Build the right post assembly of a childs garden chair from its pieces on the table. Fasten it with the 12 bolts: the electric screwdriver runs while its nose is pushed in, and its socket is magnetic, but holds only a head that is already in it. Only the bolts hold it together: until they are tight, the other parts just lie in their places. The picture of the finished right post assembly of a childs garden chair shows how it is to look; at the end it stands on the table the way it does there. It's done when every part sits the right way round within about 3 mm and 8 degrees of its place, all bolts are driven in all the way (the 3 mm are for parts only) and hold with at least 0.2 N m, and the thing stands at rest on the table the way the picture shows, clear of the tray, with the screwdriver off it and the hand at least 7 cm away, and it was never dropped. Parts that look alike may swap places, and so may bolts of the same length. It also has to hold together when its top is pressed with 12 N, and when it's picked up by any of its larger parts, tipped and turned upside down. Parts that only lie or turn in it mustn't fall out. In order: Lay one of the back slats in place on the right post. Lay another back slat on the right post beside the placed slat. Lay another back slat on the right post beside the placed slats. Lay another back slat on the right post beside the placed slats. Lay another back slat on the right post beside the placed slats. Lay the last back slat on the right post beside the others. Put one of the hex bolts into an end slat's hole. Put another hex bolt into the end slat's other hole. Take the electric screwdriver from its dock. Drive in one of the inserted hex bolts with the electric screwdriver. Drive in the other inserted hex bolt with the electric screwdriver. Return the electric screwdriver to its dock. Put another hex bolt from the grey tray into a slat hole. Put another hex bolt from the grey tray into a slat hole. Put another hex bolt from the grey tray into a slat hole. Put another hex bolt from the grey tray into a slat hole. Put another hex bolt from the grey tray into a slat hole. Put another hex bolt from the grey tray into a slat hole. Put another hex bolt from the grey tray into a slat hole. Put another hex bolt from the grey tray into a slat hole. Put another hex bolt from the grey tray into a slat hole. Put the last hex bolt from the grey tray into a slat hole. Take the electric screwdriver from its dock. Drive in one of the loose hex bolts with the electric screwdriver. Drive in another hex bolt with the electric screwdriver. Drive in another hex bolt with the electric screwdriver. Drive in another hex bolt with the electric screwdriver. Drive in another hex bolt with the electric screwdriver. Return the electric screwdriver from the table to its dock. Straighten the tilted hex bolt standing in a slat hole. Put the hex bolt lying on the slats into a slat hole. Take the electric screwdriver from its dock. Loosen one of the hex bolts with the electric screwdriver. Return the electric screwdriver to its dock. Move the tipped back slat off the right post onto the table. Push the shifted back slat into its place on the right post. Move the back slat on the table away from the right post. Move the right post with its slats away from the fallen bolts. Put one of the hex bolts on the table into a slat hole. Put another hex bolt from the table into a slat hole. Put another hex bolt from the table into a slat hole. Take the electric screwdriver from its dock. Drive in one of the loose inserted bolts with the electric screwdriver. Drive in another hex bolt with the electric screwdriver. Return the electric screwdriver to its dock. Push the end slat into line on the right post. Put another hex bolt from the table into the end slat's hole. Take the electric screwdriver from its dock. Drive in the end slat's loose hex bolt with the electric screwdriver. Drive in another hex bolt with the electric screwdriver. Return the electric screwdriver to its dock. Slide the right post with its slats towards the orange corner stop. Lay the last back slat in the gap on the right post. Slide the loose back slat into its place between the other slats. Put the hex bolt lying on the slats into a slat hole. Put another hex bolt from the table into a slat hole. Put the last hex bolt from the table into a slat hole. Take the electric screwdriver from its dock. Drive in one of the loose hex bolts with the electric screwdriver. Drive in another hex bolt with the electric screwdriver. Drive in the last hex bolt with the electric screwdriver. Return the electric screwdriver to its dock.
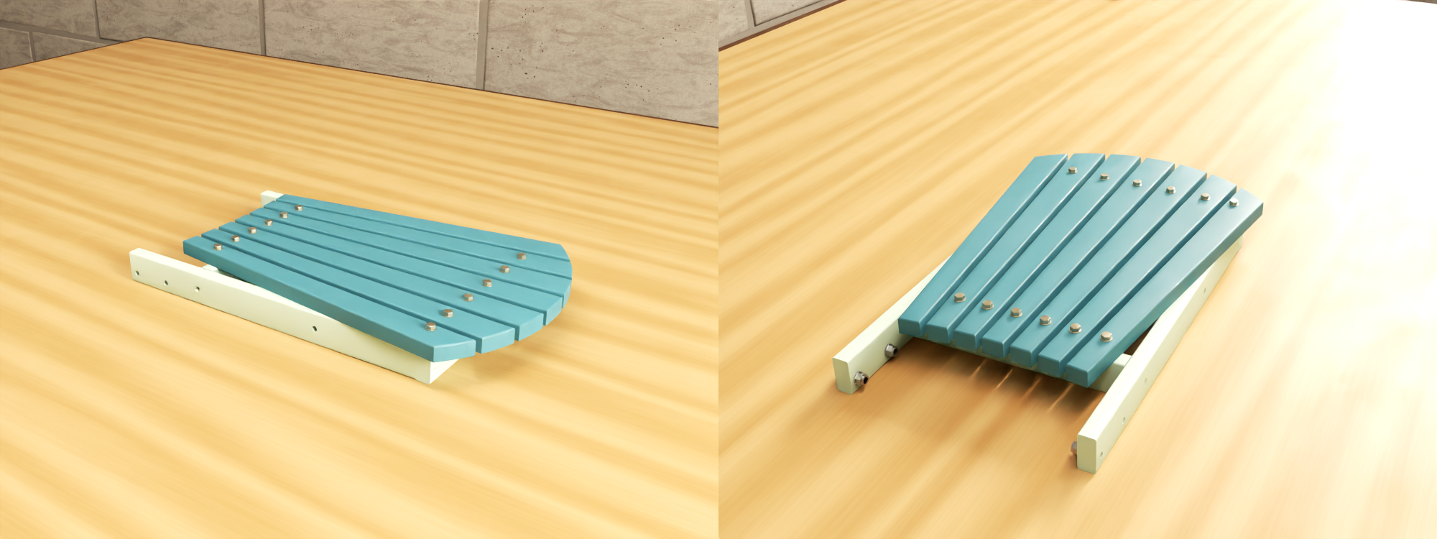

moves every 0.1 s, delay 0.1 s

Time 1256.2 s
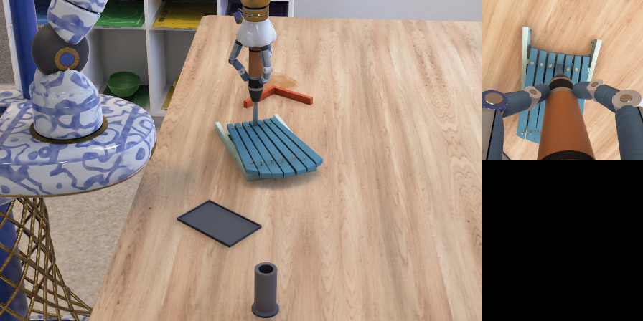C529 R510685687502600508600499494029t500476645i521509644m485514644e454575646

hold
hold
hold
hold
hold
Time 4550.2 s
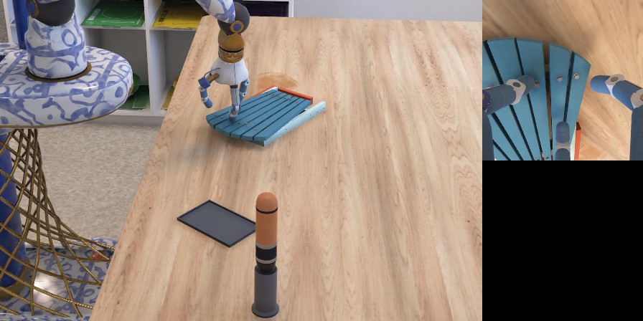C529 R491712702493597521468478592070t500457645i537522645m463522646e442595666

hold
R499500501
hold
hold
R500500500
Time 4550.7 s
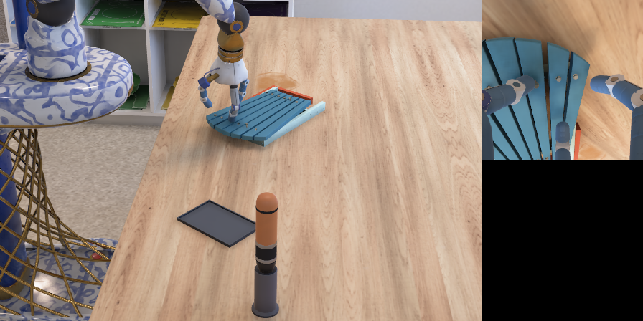C529 R491712703493598521468478592070t500457645i537522645m463522646e441595667

hold
hold
hold
hold
Rt500501500
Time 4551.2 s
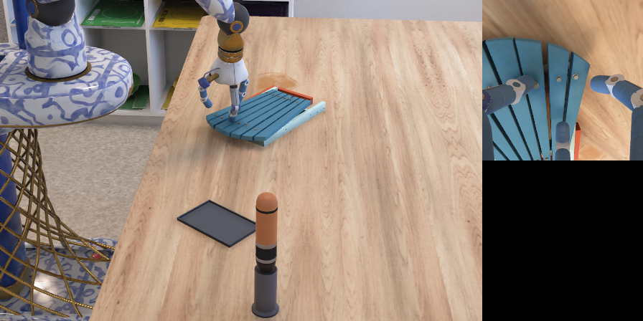C529 R491712703493598521468478592070t500457645i537522645m463522646e442595667

hold
hold
hold
hold
hold
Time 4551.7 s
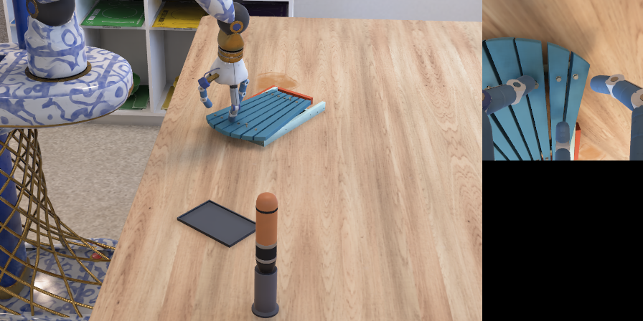C529 R491712703493598521468478592070t500457645i537522645m463522646e442595667

hold
hold
hold
hold
hold
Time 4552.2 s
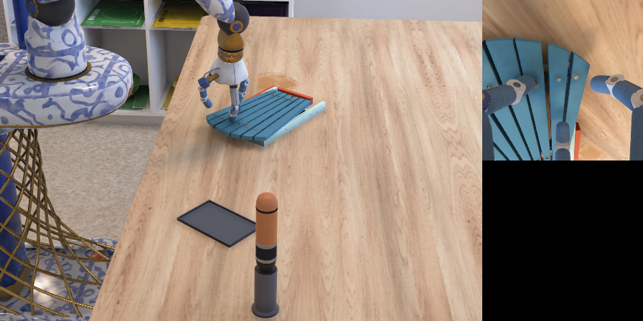C529 R491712703493598521468478592070t500457645i537522645m463522646e442595667

hold
hold
hold
hold
hold
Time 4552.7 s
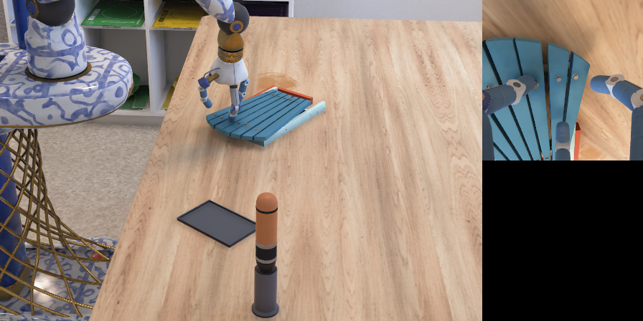C529 R491712703493598521468478592070t500457645i537522645m463522646e442595667

hold
hold
R500500501
hold
hold
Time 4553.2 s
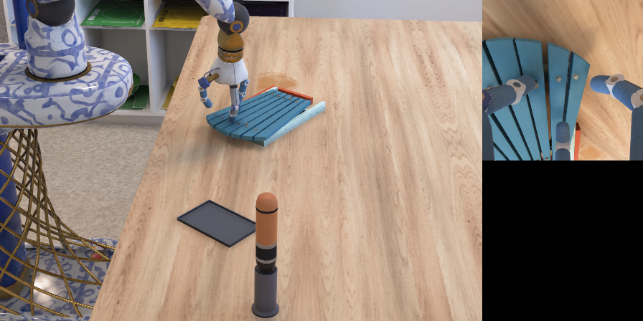C529 R491712703493598521468478592070t500457645i537522645m463522646e442595667

hold
hold
hold
hold
hold
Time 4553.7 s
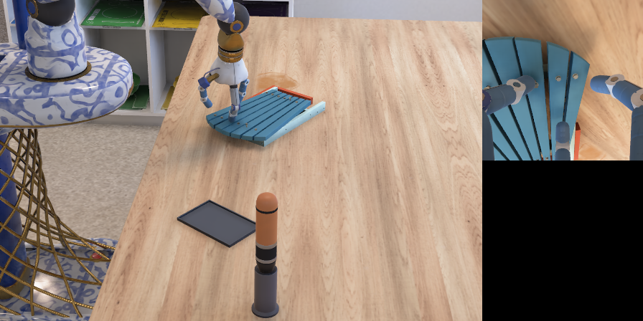C529 R491712703493598521468478592070t500457645i537522645m463522646e442595667

hold
hold
hold
hold
hold
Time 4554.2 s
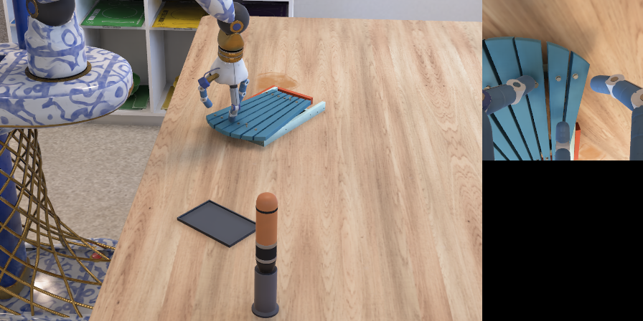C529 R491712703493598521468478592070t500457645i537522645m463522646e442595667

hold
hold
hold
hold
hold
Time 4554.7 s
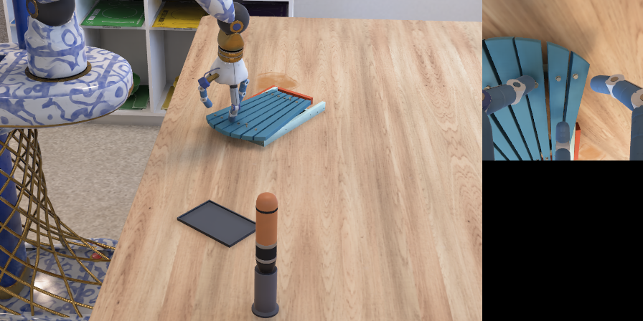C529 R491712703493598521468478592070t500457645i537522645m463522646e442595667

hold
hold
Rt500502500
hold
hold
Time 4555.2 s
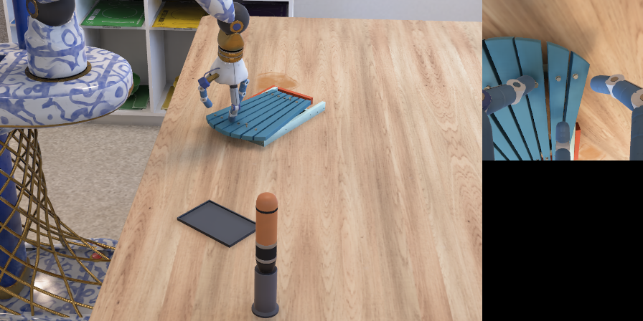C529 R491712703493598521468478592070t500457645i537522645m463522646e442595667

hold
Rt500501500
R499500501
hold
hold
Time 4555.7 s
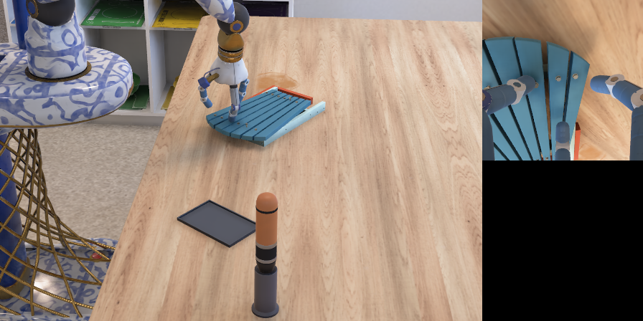C529 R491712703493598521468478592070t500457646i537522645m463522646e442595667

hold
hold
hold
Rt500502500
hold
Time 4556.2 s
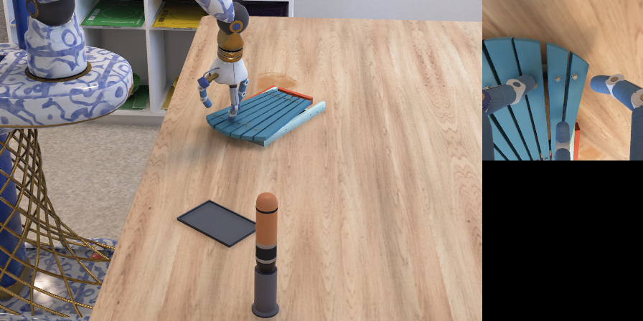C529 R491712703493598521468478592071t500456646i537522645m463522646e442594667

hold
hold
hold
hold
hold
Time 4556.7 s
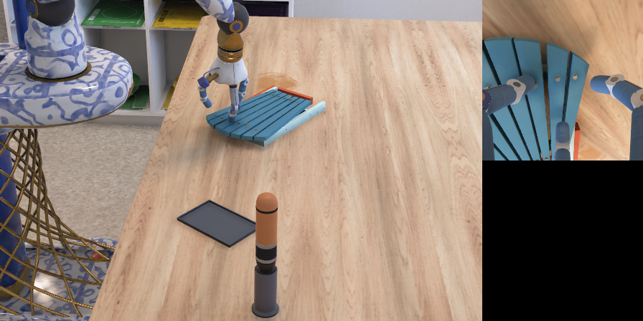C529 R491712703493598521468478592070t500456646i537522645m463522646e442594667

hold
hold
Rt500502499
hold
hold
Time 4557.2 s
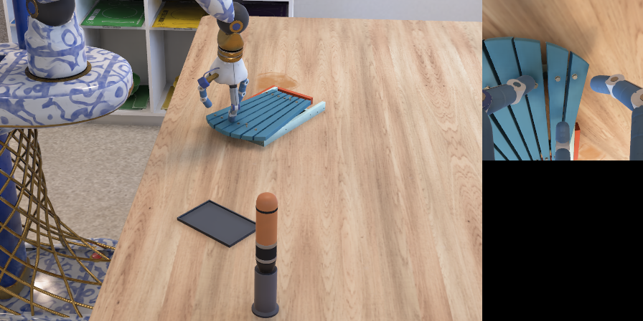C529 R491712703493598521468478592070t500456645i537522645m463522646e442594667

Rt500503500
hold
hold
hold
hold
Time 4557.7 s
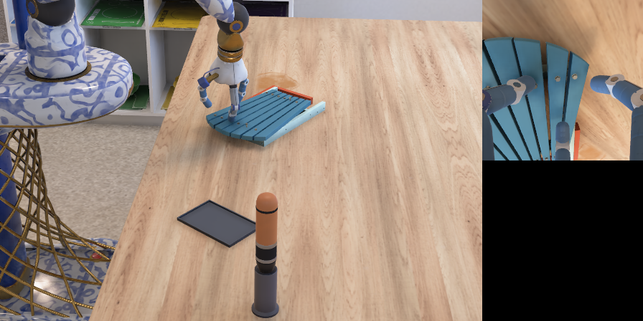C529 R491712703493598521468478592070t500457645i537522645m463522646e442594667

hold
hold
hold
hold
hold
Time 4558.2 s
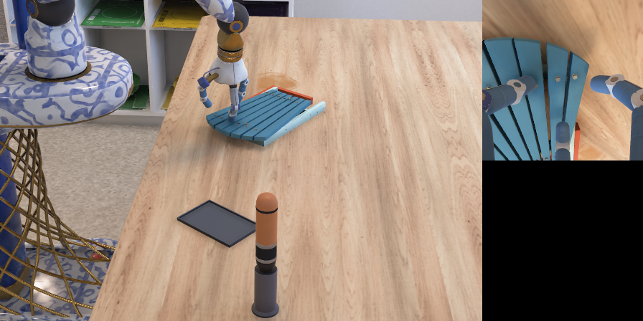C529 R491712703493598521468478592070t500457646i537522645m463522646e442594667

hold
hold
Rt500501500
hold
hold
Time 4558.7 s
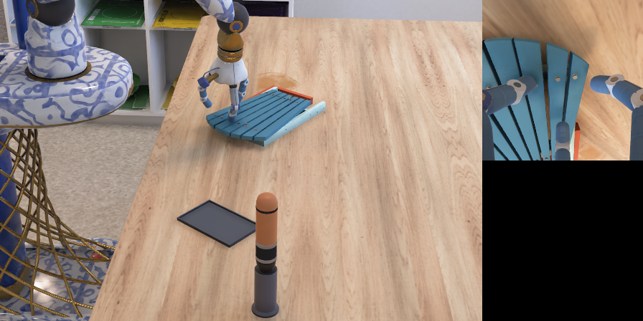C529 R491712703493598521468478592070t500457646i537522645m463522646e442594667

hold
hold
hold
hold
Rt500502499
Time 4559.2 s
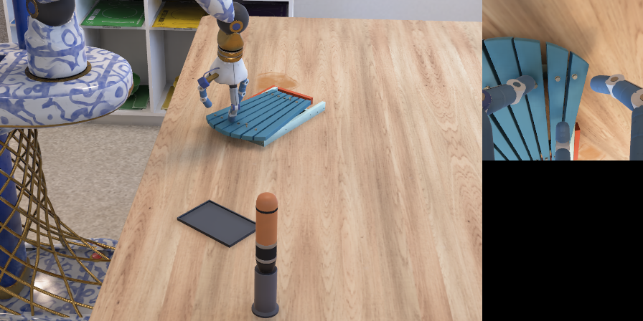C529 R491712703493598521468478592070t500456646i537522645m463522646e442594667

hold
hold
Rt500502500
hold
hold
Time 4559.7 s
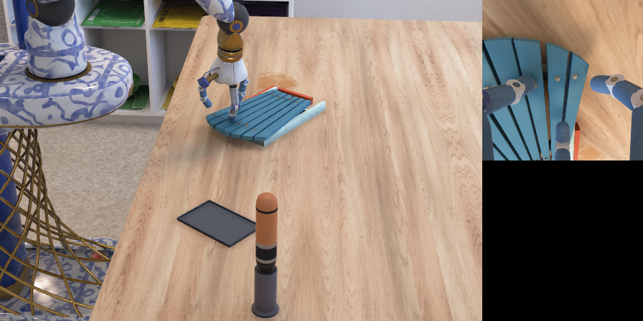C529 R491712703493598521468478592070t500457645i537522645m463522646e442594667

hold
hold
hold
hold
hold
hold
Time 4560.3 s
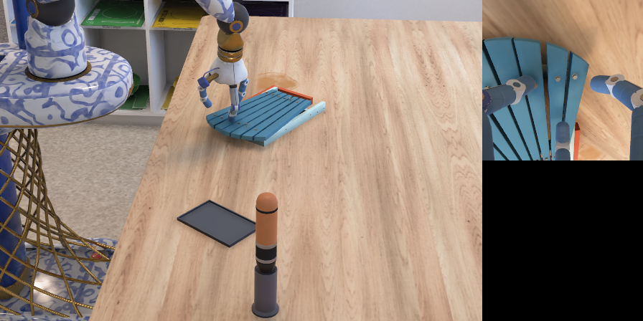C529 R491712703493598521468478592070t500457645i537522645m463522646e442594667

hold
hold
hold
hold
Rt500502500
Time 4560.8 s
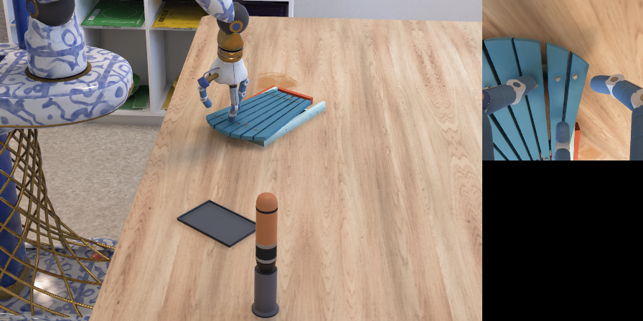C529 R491712703493598521468478592070t500457645i537522645m463522646e442594667

hold
hold
R500501501
hold
Rt500502500
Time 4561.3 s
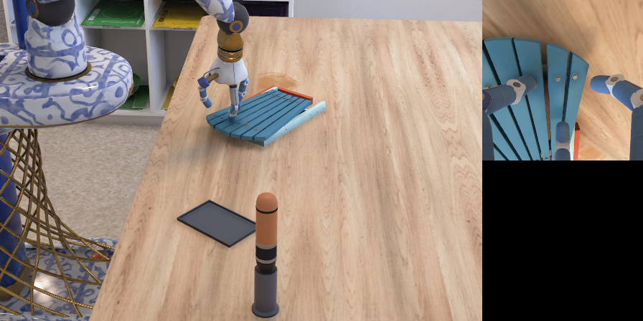C529 R491712703493598521468478592070t500457645i537522645m463522646e442595667

R500500502
hold
hold
hold
Rt500504500
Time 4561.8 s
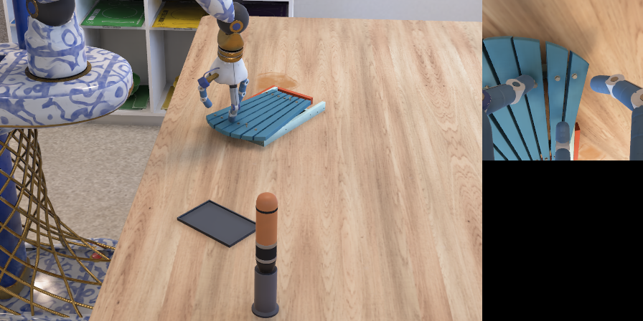C529 R491712703493598521468478592071t500456646i537522645m463522646e442594667

hold
hold
hold
R500500500500500500500t500505499
hold
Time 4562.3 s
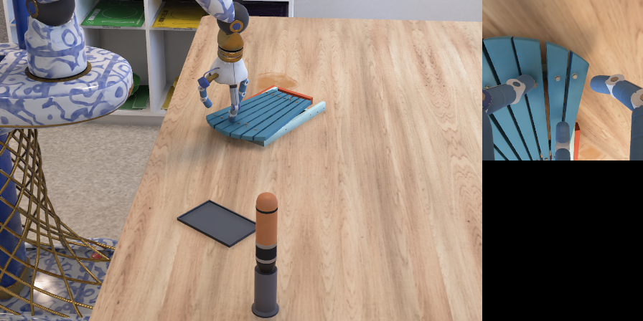C529 R491712703493598521468478592071t500456646i537522645m463522646e442594667

hold
hold
Rt500502500
hold
Rt500501500
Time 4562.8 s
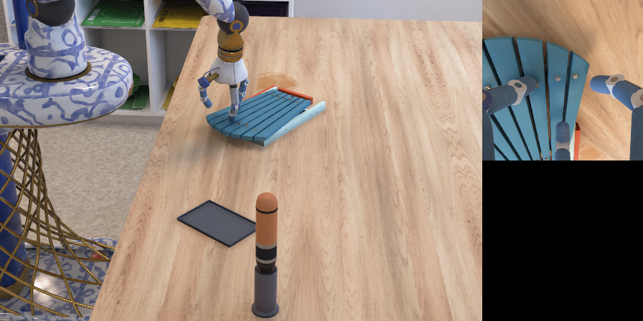C529 R491712703493598520468478592069t500458645i537522645m463522646e442594667

hold
Rt500501500
hold
Rt500501500
hold
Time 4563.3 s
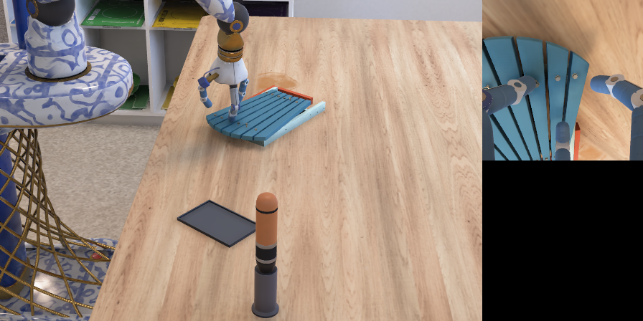C529 R491712703493598520468478592070t500458646i537522645m463522646e442594667

Rt500501499
hold
Rt500501500
hold
Rt500500501
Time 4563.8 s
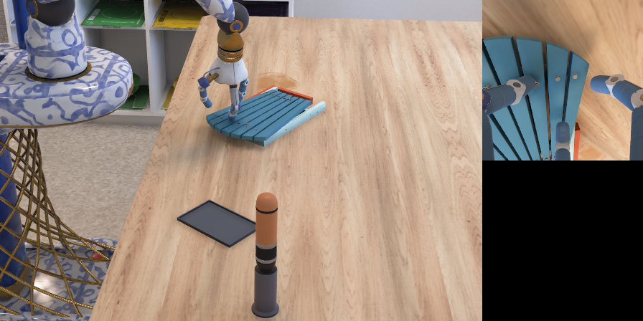C529 R491712703493598521468478592070t500457645i537522645m463522646e442594667

hold
Rt500501500
hold
Rt500501499
hold
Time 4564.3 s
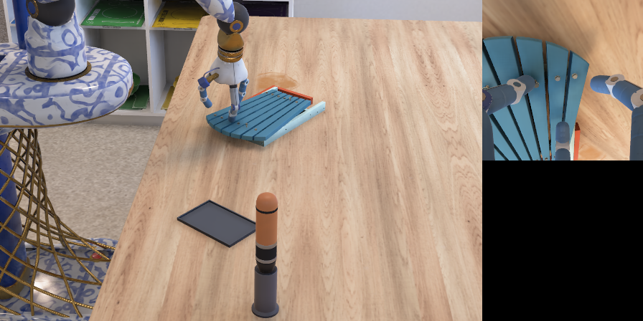C529 R491712703493598521468478592070t500457646i537522645m463522646e442594667

hold
hold
Rt500501500
hold
hold
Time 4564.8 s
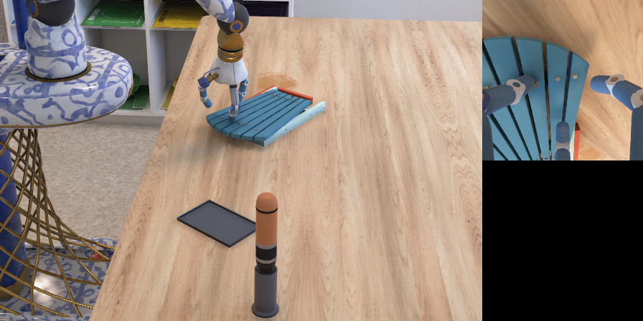C529 R491712703493598521468478592070t500457645i537522645m463522646e442594667

hold
hold
hold
hold
hold
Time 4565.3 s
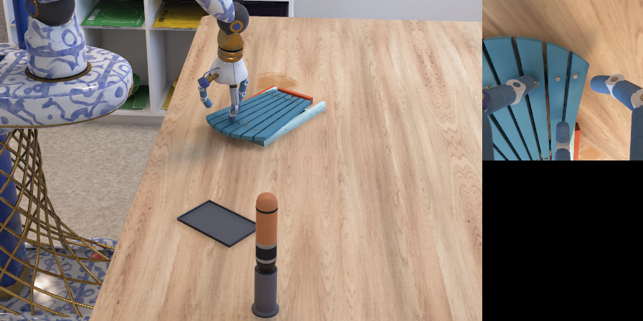C529 R491712703493598521468478592070t500457645i537522645m463522646e442594667

hold
hold
hold
Rt500501501
hold
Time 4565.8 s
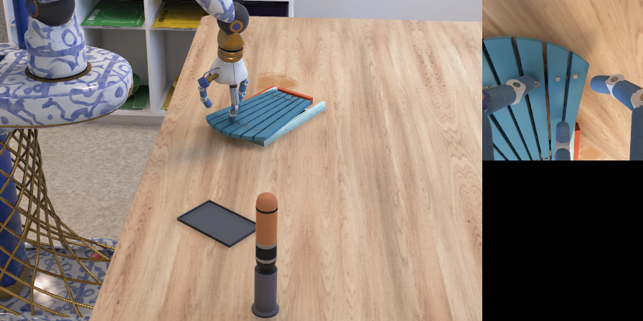C529 R491712703493598521468478592070t500457645i537522645m463522646e442594667

hold
Rt500501500
hold
Rt500501499
hold
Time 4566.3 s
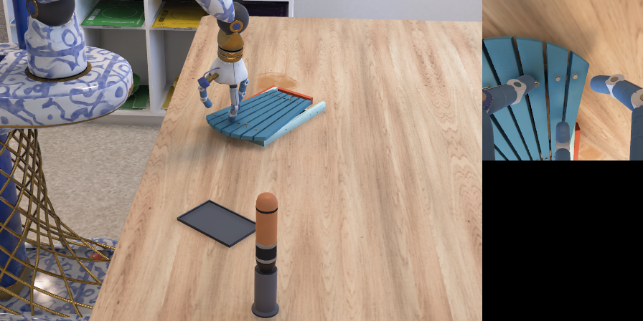C529 R491712703493598521468478592070t500457646i537522645m463522646e442594667

hold
hold
hold
hold
hold
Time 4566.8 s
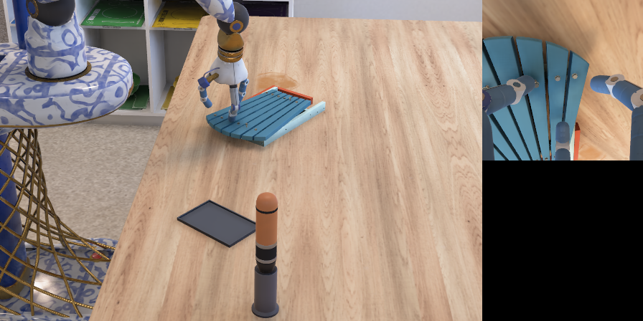C529 R491712703493598521468478592070t500457645i537522645m463522646e442594667

hold
hold
hold
hold
hold
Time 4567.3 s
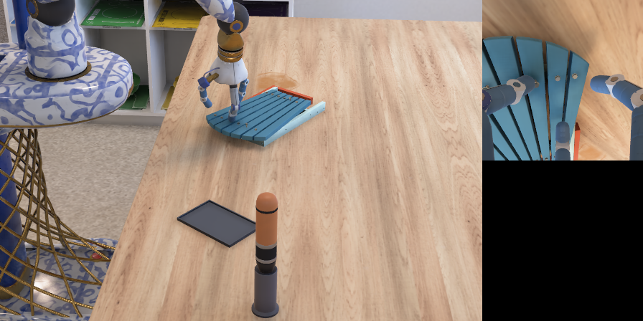C529 R491712703493598521468478592070t500457645i537522645m463522646e442594667

R500499499
hold
R501499498
R501500497
R501500497
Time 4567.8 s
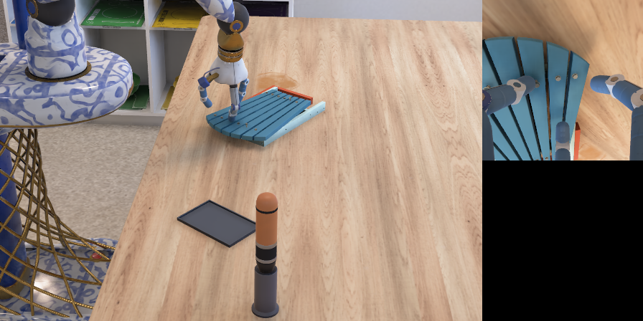C529 R491712703493598521468478592070t500457645i537522645m463522646e442594667

R500499497
R500498497
hold
hold
hold
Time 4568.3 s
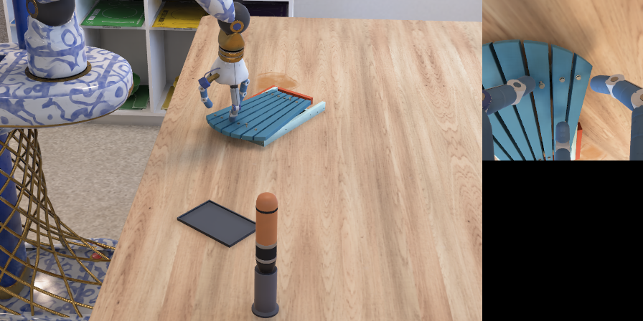C529 R491711701493598521468478592070t500457645i537522645m463522646e441595666

hold
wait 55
R500496500
R501490500
R501483500
R500478500
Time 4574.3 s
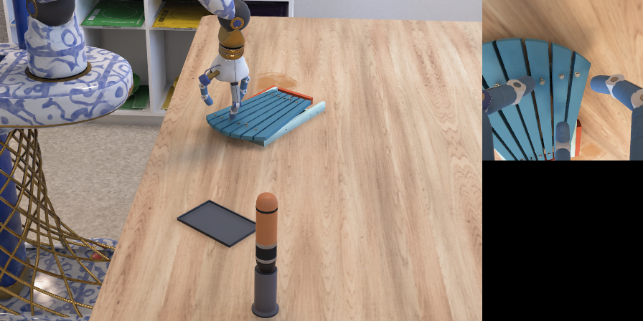C529 R492708701493598520468478592070t500457645i537522645m463522646e439592667

R499476501
R499476500
R500479500
R500483500
R500488500
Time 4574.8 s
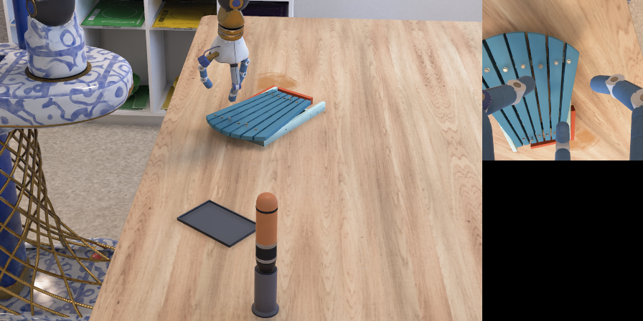C529 R492696701493598520468478592070t500457645i537522645m463522646e434587668

hold
hold
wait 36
Rt500499500
Rt500494502i505503502m495503502
Rt500483504i515509504m484509504
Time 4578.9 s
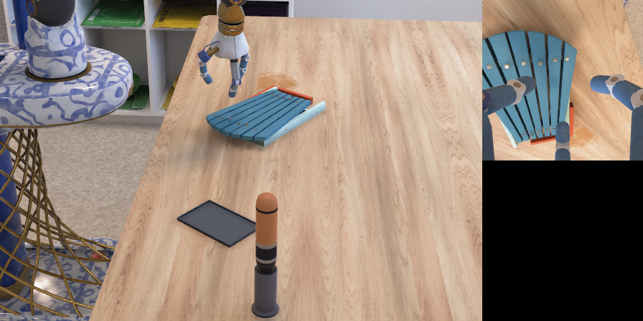C529 R492695701493598521468478592073t500456646i538522646m462522646e433586668

Rt500473503i524514503m474515502
Rt500471500i524514500m474515499
Rt500479497i519511497m481511497
Rt500488498
Rt500494499
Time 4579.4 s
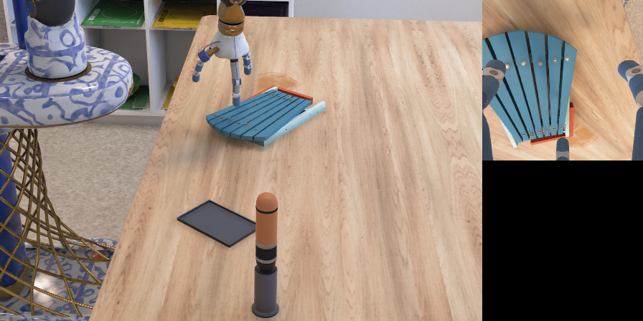C529 R492695701493598521468478592141t500421647i567539648m431540647e433586668

hold
Rt500500499
Rt500501500
hold
hold
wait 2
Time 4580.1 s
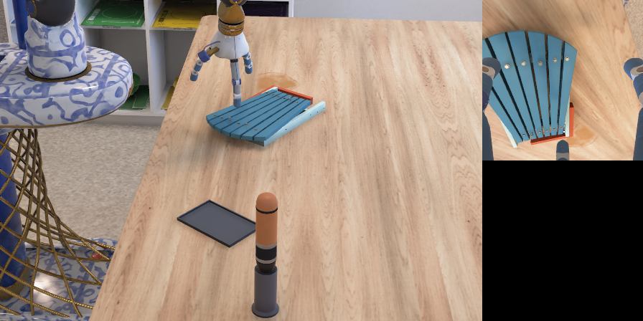C529 R492695701493598521468478592142t500418647i570541646m429541647e433586668

hold
B501498500
B503492500
B508483500
B513473500
R501500499 B517463500
B520454500
